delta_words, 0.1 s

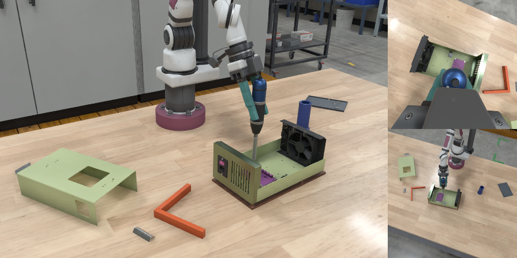R 160 401 911, 31 91 -27, -66 0 -75, 33. Camera 583, 0 44 90, 100 0 0

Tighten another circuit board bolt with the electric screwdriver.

R right 2 down 2 away 2 ccw 1 close 33
